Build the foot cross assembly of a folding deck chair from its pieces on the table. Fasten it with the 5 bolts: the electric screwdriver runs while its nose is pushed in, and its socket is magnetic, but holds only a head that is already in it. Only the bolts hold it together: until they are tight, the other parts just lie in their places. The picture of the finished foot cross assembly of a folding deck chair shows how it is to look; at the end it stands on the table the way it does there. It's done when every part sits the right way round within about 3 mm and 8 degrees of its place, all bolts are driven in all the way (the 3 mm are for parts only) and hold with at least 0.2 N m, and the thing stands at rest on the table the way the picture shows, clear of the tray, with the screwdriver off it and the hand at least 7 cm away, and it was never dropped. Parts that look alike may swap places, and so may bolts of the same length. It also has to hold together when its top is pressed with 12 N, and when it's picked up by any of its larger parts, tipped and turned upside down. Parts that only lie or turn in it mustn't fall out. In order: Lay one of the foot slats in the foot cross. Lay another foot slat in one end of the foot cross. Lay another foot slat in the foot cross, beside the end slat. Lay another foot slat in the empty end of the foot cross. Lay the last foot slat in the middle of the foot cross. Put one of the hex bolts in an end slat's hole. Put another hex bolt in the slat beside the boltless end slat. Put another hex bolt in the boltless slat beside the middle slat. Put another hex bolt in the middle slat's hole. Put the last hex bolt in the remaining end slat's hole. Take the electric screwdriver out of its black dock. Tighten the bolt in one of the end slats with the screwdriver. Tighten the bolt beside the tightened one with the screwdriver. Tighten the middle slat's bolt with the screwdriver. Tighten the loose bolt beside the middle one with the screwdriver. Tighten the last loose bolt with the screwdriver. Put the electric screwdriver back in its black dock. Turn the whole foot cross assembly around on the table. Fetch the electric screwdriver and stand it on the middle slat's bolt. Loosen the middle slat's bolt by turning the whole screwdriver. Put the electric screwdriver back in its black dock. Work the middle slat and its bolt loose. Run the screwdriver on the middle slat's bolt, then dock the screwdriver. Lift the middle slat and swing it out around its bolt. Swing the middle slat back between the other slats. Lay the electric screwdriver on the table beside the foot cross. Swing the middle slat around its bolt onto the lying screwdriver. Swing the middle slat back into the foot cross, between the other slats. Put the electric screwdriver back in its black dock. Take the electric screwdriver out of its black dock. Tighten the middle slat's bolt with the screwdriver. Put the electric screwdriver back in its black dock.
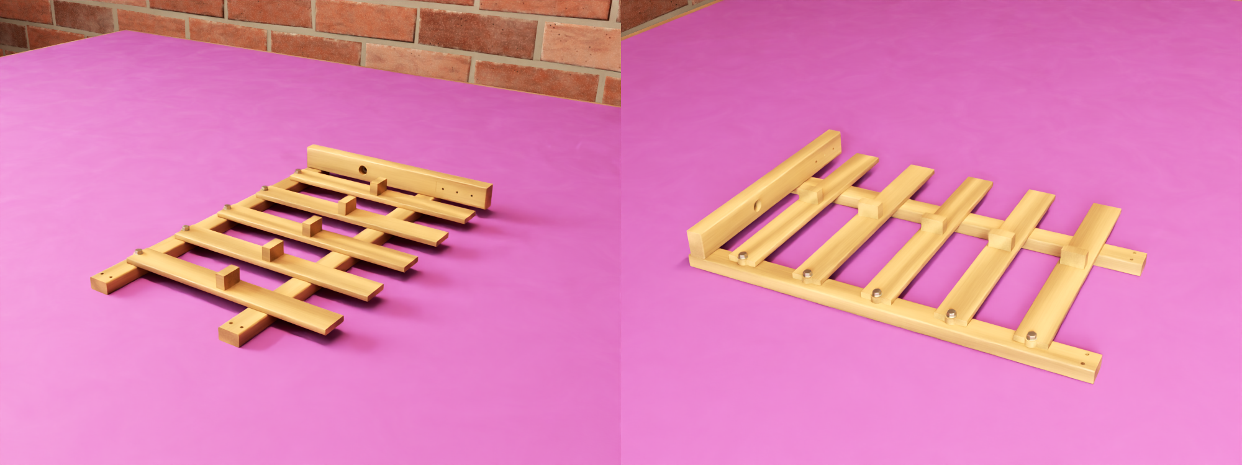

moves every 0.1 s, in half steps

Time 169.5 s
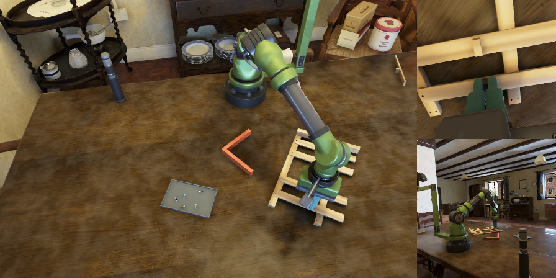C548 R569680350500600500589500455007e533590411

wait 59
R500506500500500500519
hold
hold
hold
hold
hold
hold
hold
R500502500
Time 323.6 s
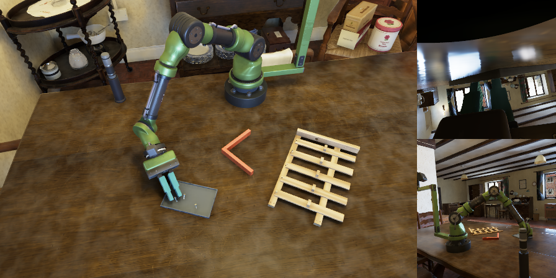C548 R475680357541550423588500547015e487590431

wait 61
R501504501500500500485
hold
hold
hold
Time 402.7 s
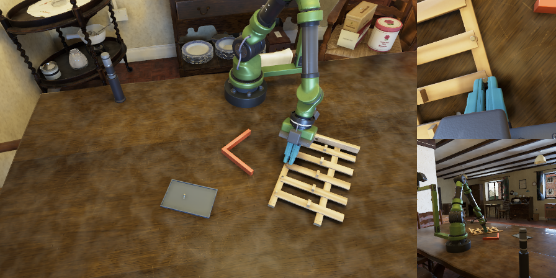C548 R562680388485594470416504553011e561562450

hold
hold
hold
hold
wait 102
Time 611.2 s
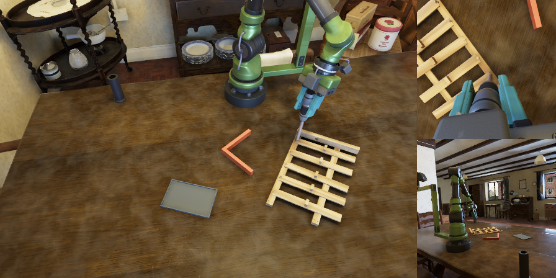C548 R571646409475595481441501581034e541553471

R499502501
R499500501
hold
R499502501
hold
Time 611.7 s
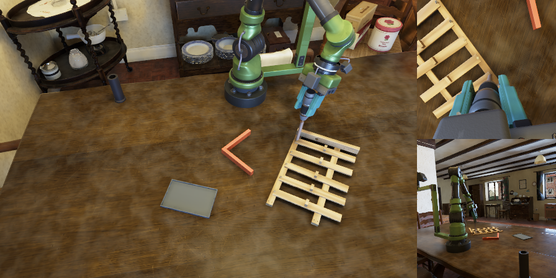C548 R571645409475595482441500581034e541553471

R500502503
hold
hold
hold
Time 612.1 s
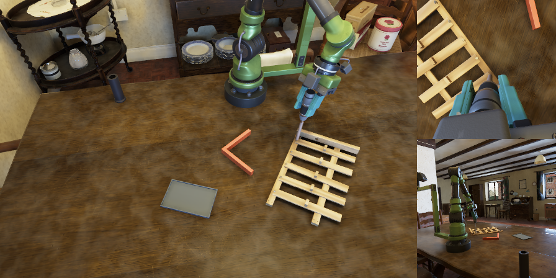C548 R571646409475595482441500581034e541553471

hold
hold
hold
hold
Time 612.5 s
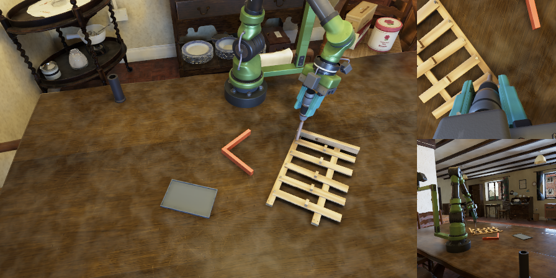C548 R571646409475595482441500581034e541553471

hold
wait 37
R500500500
hold
R500502500
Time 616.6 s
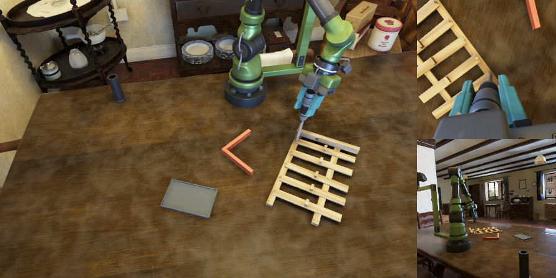C548 R571646409475595482441500581034e541553471

R500504500
R500506500
R500510500
hold
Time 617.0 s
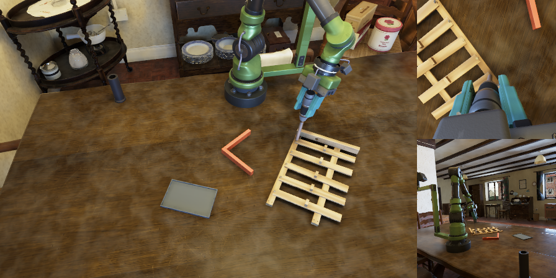C548 R571646409474595482441499581034e542553471

R500508500
hold
hold
hold
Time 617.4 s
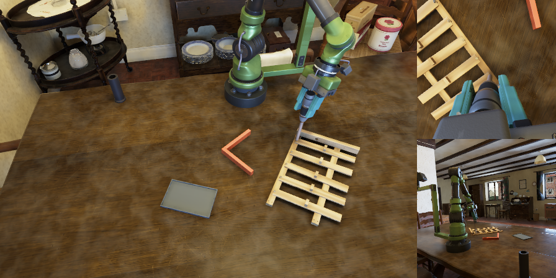C548 R571647409474595482441499581034e542553470

hold
R500506503
hold
hold
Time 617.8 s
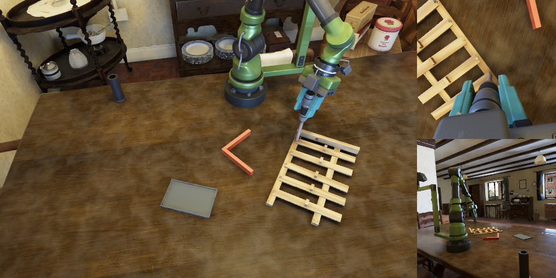C548 R571647409474595482441499581034e542553471

R500508503
hold
hold
R500506500
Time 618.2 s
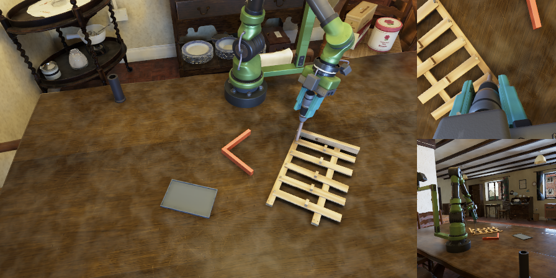C548 R571647409474595482441500581034e542553471

hold
hold
hold
hold
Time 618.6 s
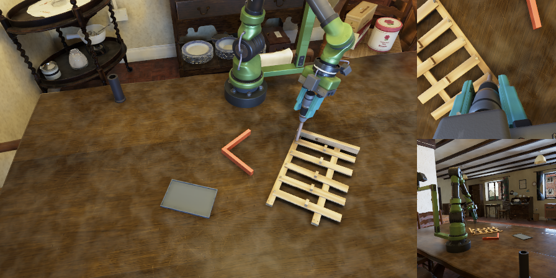C548 R571647409474595482441499581034e542553471

hold
hold
hold
hold
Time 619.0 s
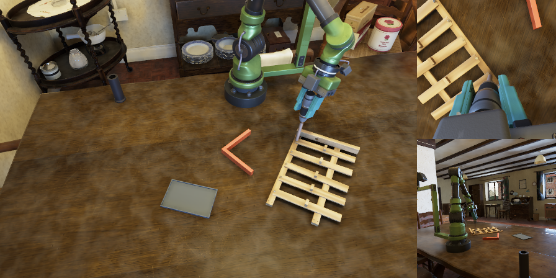C548 R571647409474595482441499581034e542553471

hold
hold
hold
hold
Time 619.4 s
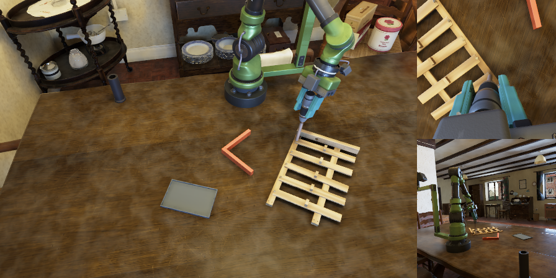C548 R571647409474595482441499581034e542553471

hold
hold
hold
hold
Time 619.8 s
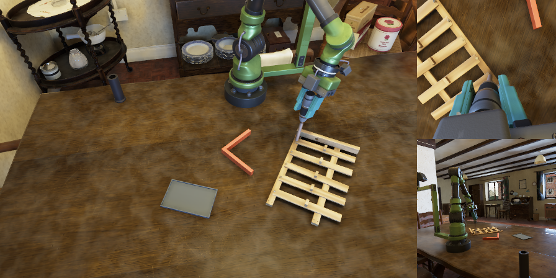C548 R571647409474595482441499581034e542553471

R499506501
hold
R499508501
hold
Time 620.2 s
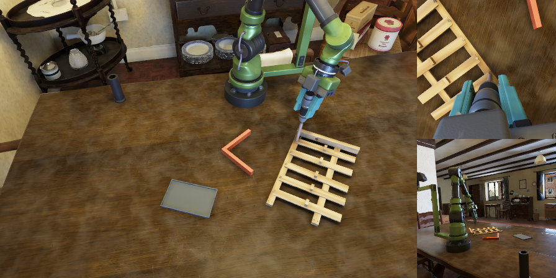C548 R571648409475595482441500581034e542553471

hold
hold
hold
hold
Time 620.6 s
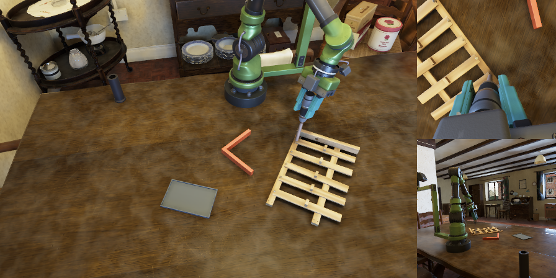C548 R571648409475595482441500581034e542553471

R500506500
R500508500
hold
hold
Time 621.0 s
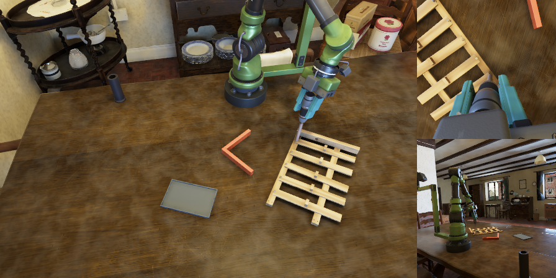C548 R571648409475595482441499580034e542553470

hold
hold
R500508500
hold
hold
